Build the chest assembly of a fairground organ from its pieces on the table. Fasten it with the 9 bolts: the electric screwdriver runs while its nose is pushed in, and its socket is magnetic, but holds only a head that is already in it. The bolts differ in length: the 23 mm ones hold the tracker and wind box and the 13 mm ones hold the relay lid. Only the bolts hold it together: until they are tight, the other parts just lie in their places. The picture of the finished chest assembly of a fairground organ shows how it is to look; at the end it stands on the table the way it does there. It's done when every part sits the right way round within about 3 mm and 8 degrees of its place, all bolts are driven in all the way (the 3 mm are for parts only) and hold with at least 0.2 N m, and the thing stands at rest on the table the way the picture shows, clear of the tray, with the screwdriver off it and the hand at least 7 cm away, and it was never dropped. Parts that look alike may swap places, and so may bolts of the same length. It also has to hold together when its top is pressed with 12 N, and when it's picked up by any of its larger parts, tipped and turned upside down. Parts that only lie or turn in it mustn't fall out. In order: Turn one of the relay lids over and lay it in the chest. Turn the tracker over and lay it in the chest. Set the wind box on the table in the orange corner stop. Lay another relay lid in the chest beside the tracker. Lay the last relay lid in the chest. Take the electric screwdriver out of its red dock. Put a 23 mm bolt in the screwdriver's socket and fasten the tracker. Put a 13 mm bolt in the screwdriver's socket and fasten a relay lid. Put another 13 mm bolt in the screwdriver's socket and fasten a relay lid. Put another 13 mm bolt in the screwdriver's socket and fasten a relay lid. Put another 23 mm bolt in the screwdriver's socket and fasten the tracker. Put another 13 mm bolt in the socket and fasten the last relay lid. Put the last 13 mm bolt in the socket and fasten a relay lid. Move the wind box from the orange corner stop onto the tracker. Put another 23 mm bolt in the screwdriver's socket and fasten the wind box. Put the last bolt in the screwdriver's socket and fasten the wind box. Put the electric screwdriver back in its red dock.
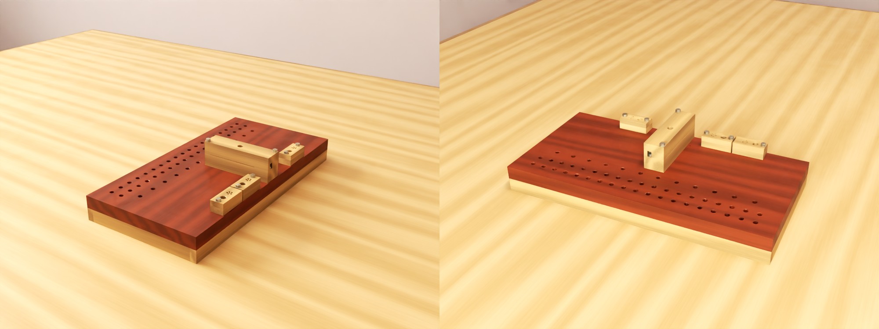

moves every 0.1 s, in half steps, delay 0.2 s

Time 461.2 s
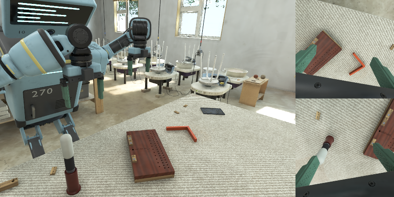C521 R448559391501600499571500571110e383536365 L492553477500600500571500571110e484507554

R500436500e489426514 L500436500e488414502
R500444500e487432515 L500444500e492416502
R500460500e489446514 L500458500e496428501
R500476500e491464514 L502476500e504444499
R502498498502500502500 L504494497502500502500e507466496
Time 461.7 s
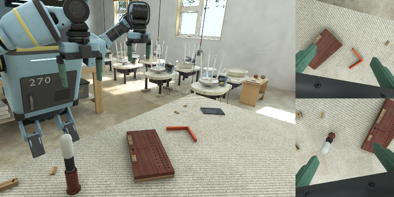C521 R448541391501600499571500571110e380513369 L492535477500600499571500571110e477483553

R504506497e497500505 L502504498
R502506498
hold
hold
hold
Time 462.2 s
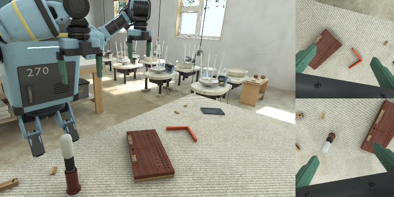C521 R449541391500600500571500571110e379513370 L492534477499600501571500571110e478479552

hold
hold
hold
hold
hold
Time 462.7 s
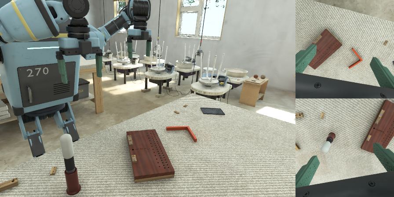C521 R448540391500600500571500571110e379512370 L492534477499600501571500571110e478479553

hold
hold
hold
hold
hold
R500500500
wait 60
B502503500
B506508500
B511513500
B515519500
B518524500
B521528500
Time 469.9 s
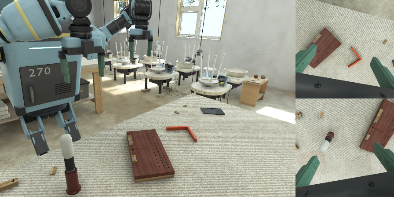C521 R452540391501600500571500571110e383512370 L495533477500600500571500571110e482479553

B524531500
B526533499
B528535499
B529536500
B529536500
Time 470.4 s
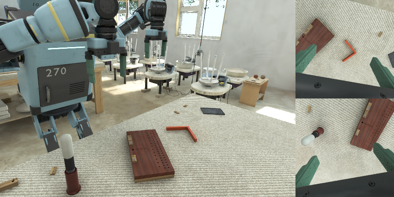C521 R471540394500600500571500571110e402512373 L515533480500600500571500571110e501479555

B527535500
B526534500
B524531500
B522528500
B519524500
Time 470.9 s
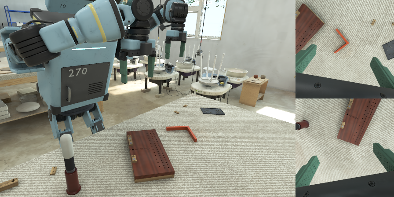C521 R496540397500600500571500571110e426512376 L539534482499600501571500571110e525479558

B515519499
B511514499
B507509500
hold
hold
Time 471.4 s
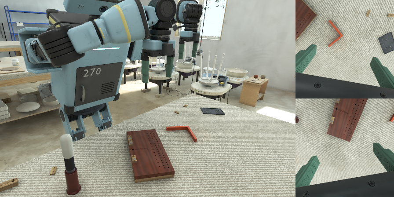C521 R511540398500600500571500571110e441512378 L555534484499600500571500570110e541479560

hold
hold
hold
hold
hold
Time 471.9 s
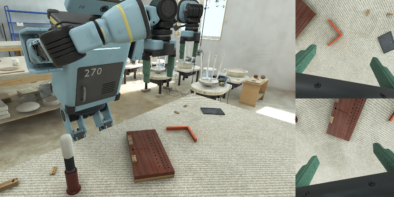C521 R512540398500600500571500571110e442512378 L555533484499600501571500570110e542479560

hold
hold
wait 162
R500500500500500500474
R498504498500506500500
R493508495500514500500e488496492
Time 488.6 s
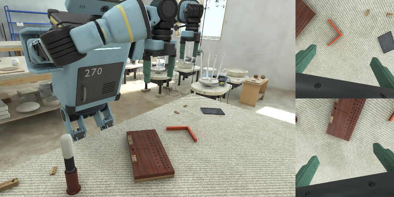C521 R512540398500600500571500571110e443512378 L556533484499600501571500570110e542479560

R483520495500528500500e474488483
R471528498500542500500e463482477
R458542504500556500500e451478471
R447552510500564500500e447488470
R436566519502566500500
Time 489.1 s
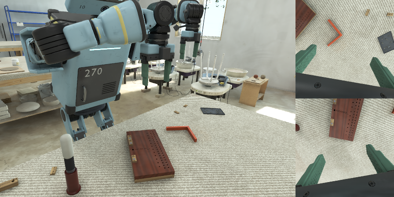C521 R508544398500600500584500555084e438510374 L556534484499600501571500570110e542479560

R432566528502566500500
R427576531502564502500
R427570531500560500500
R422574528500558500500
R419572524500554500500
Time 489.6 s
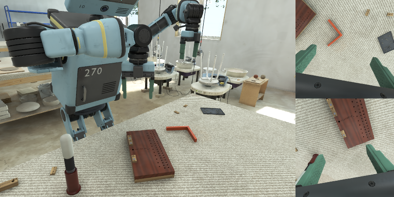C521 R491561403501600500600499498084e424513366 L556534484499600501571500570110e542478560

R416570518502552502500
R417568514502550502500
R415564504500546500500
R413562495500544500500
R412562489500544500500
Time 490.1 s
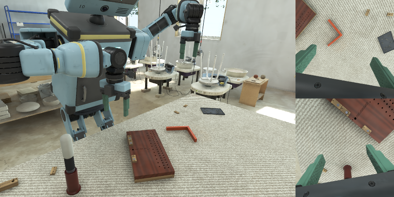C521 R469581409500600500587500450084e409523360 L556533484499600500571500570110e542478560

R415562484500542500500
R416560478500540502500
R415558472500538502500
R415556464500536500500
R416554455500534500500
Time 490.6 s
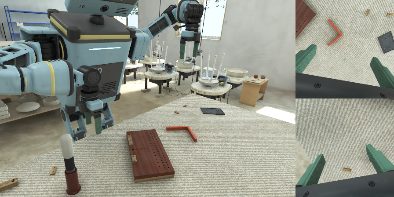C521 R446597405501600500560500420084e386533358 L556533484499600500571500570110e542478560

R413550452500532500500
R415546449500530500500
R423542450500528500500
R434536454500524500500
R450526465498516500500
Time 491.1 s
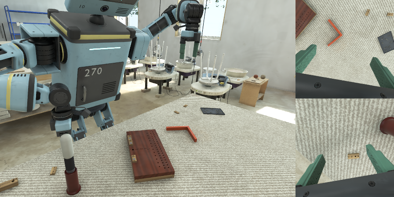C521 R421613392501600500529500404084e349534369 L555533484499600500571500570110e542478560

R469516478498510500500
R484508491
hold
R500500500
hold
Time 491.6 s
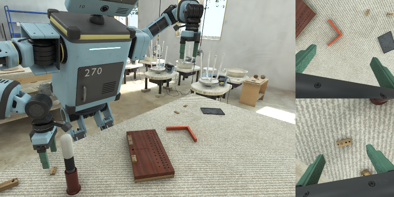C521 R412618385501600500518500402084e342532373 L556533484499600500571500570110e542478560

hold
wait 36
R500506500500500500470
R500516500500498500500
R500530500500496500500
R500542502500494500500
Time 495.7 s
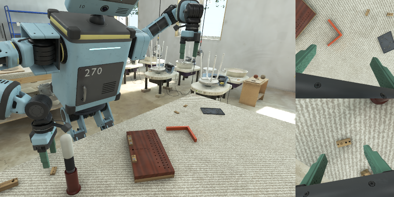C521 R412619385501600500519500402067e342532373 L556533484499600500571500570110e542478560

R503548504
R502546502500496500500e526514485
R502540502
R502530500
R500520502
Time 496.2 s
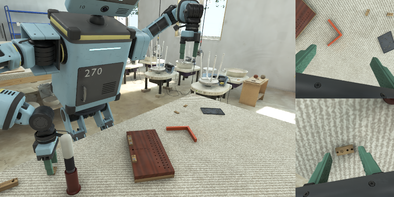C521 R412630386500600500523500403054e346536370 L556534484499600501571500570110e542479560

R500512500
R500506500
hold
hold
hold
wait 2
